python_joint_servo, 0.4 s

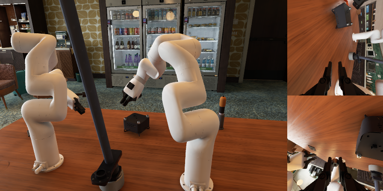R joints 36 30 -6 93 47 69 -146, 484 87 162, -38 53 -76, -50 -81 -31, 16. L joints -10 19 -19 123 39 92 -82, 399 342 126, -29 -80 -52, -39 -39 83, 15. Camera -569 -264 582, 92 20 -33, 21 -98 -2
right.servo_j([0.622, 0.530, -0.102, 1.622, 0.816, 1.213, -2.553])
right.gripper.move(0.016)
left.servo_j([-0.167, 0.325, -0.324, 2.149, 0.684, 1.614, -1.423])
left.gripper.move(0.015)

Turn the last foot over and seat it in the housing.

right.servo_j([0.745, 0.451, -0.170, 1.688, 0.556, 1.097, -2.443])
right.gripper.move(0.007)
left.servo_j([-0.120, 0.286, -0.362, 2.122, 0.416, 1.521, -1.318])
